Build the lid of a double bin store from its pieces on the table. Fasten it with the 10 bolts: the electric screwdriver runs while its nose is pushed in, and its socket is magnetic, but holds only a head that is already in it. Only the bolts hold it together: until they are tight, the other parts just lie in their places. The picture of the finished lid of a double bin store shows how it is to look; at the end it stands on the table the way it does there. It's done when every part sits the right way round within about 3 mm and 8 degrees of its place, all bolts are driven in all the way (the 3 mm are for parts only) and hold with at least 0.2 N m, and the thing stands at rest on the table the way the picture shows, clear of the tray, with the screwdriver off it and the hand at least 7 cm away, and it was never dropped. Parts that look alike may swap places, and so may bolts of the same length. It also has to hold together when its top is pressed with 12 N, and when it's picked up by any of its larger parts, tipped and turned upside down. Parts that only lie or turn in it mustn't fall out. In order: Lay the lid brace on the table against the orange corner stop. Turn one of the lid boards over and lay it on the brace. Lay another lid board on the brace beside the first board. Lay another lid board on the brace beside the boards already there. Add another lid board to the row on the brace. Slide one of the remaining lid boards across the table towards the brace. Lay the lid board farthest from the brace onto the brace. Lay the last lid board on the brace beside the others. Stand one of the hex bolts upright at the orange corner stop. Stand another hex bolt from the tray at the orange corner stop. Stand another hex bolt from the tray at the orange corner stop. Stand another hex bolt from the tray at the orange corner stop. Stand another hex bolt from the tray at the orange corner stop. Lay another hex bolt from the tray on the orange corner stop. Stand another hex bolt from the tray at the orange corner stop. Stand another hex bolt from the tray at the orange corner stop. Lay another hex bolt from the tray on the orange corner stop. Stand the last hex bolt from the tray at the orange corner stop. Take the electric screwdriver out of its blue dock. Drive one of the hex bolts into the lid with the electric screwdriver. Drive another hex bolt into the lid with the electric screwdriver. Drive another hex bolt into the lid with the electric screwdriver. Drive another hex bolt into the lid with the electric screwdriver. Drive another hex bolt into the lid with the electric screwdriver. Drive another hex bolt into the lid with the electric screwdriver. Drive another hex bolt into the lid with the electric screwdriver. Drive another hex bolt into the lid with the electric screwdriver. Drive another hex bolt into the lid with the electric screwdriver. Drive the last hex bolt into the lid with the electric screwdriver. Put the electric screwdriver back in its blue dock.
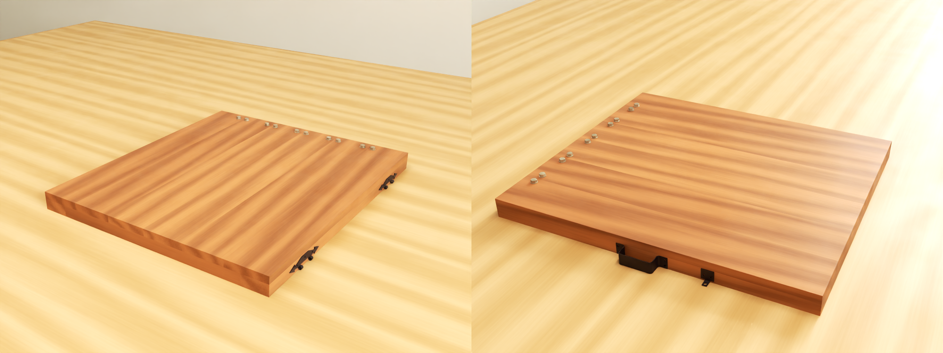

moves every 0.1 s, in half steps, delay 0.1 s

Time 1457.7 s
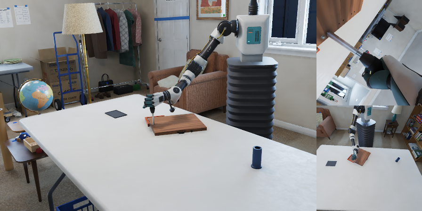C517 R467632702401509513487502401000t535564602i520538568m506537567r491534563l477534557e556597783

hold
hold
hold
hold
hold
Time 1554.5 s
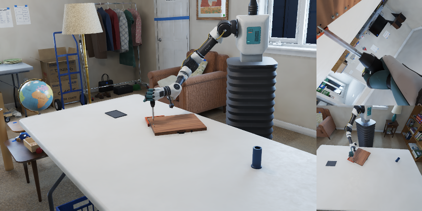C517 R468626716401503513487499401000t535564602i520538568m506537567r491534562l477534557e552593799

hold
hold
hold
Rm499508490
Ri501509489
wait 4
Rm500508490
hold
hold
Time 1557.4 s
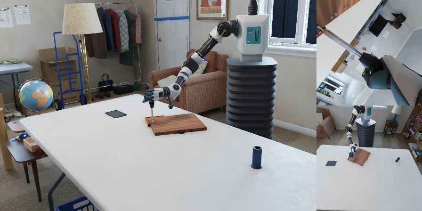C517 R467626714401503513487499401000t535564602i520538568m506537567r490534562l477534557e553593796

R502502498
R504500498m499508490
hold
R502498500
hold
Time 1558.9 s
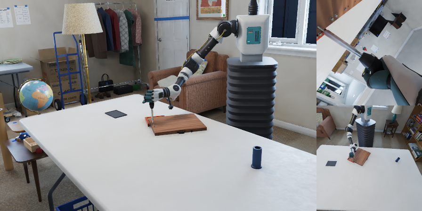C517 R467627713401504513487498401000t535564602i520538568m506537567r490534562l477534557e553594795

hold
R502494500r500509490
R502492500
hold
hold
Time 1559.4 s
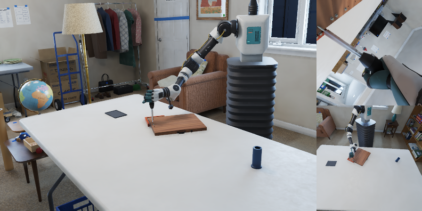C517 R466627714401504513487499401000t535564602i520538568m506537567r491534562l477534557e553594795

R504494500
R504496500m500508489
R502498500
R502498498
hold
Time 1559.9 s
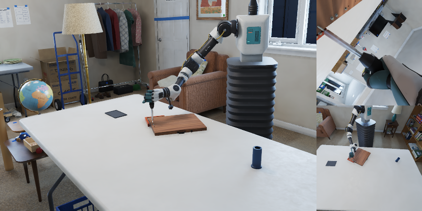C517 R467627713401503513487498401000t535564602i520538568m506537567r491534562l477534557e553594795

R502498500
Rr499509490
hold
Rm499508490
hold
hold
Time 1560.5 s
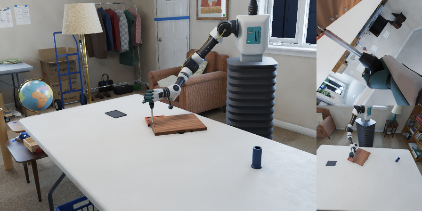C517 R466627713401504513487498401000t535564602i520538568m505537567r491534562l477534557e553594795

hold
hold
hold
Rm500508489
hold
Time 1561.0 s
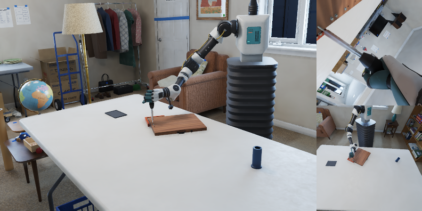C517 R466627713401504513487498401000t535564602i520538568m505537567r490534562l477534557e553594795

hold
hold
R504494500m501508490
R504492500
hold
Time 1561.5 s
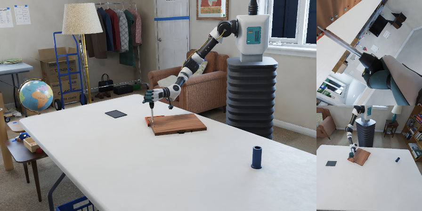C517 R467627714401504513487498401000t535564602i520538568m506537567r491534562l477534557e553594795

R500492498
R500494498
R502498500
R504500500
hold
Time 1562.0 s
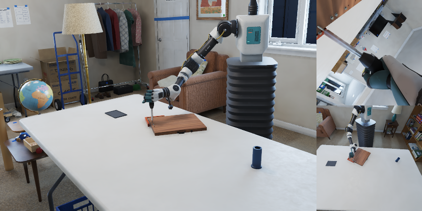C517 R466627713401503513487498401000t535564602i520538568m506537567r491534562l477534557e553594795

hold
R502496500
Rm500508489
hold
hold
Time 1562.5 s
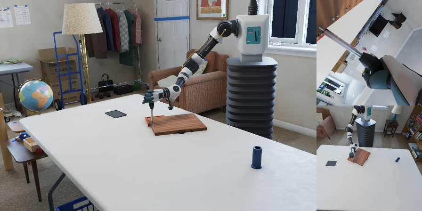C517 R466628713401503513487498401000t535564602i520538568m506537567r491534562l477534557e553594795

hold
hold
Rm499508490
hold
Ri502509489
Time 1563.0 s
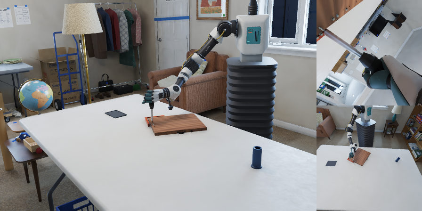C517 R466628713401503513487498401000t535564602i520538568m505537567r491534562l477534557e553594795

hold
hold
hold
Rm500508490l500509495
R502498500
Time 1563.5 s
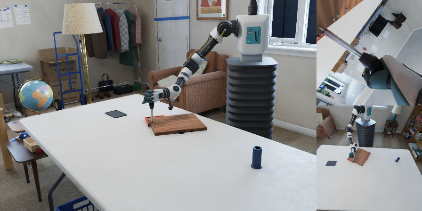C517 R466628713401503513487498401000t535564602i520538568m505537567r491534562l477534557e553594795

R502502502
R500506502
R498506502
R498506502502500498500i501509489
R502504502m501508489
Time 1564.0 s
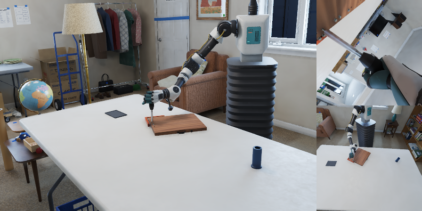C517 R466629714401503513486498401000t535564602i520538568m505537567r490534562l477534558e553594794

R502506502
R502506500l499508494
hold
R504504500
hold
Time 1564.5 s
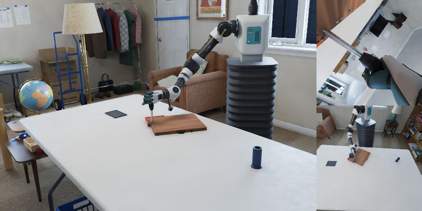C517 R466630713401504513486498401000t535564602i520538568m506537567r490534562l477534557e553594793

hold
Rl500509494
R504504502m500508489
hold
Rr500509490
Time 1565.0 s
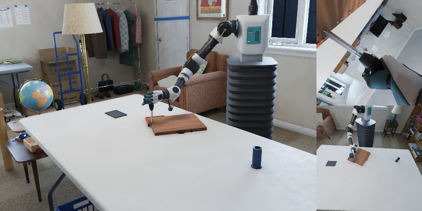C517 R466630713401504513487498401000t535564602i520538568m506537567r490534562l477534557e553594793

R504504500
hold
hold
hold
hold
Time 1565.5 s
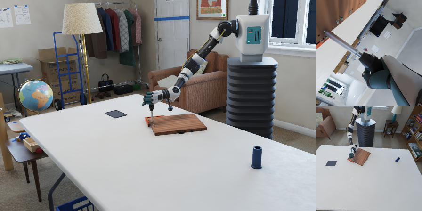C517 R466631713401504513487499401000t535564602i520538568m506537567r491534562l477534557e553595793

R504504502i501509490
hold
Rm499508490r499509490
Rl500509493
R502504502
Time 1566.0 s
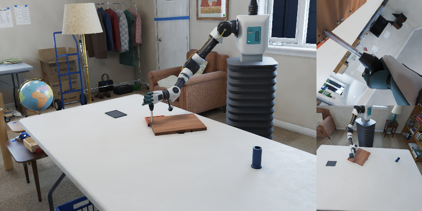C517 R466631713401504513487499401000t535564602i520538568m505537567r491534562l477534557e554595793

hold
hold
R504504502
Rm500508490
hold
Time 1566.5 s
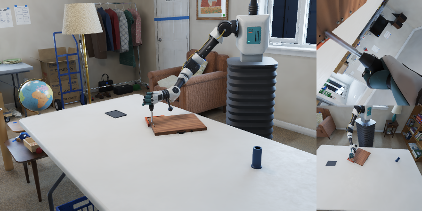C517 R466631713401505513487498401000t535564602i520538568m505537567r490534562l477534557e554595793

Rl500509494
R504502500m501508489
hold
R504504500
R504504502
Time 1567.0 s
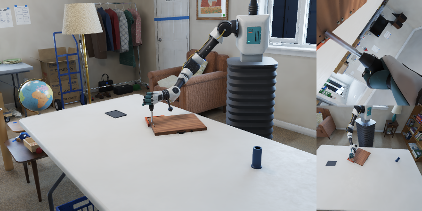C517 R466631713401505513487499401000t535564602i520538568m506537567r491534562l477534557e554595793

hold
hold
hold
R502504500
hold
